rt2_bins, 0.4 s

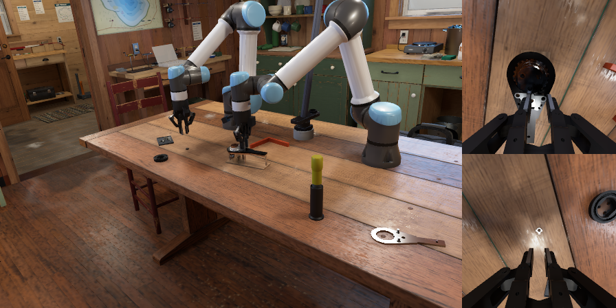R 443 -382 101, 0 0 -100, 94 -34 0, 18. L 394 -28 90, -1 0 -100, -96 -29 1, 24. Camera 1416 995 641, -63 -68 -38, -71 70 -8

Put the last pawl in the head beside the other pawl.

0 128 128 128 128 128 128 201 128 128 128 128 128 128 139
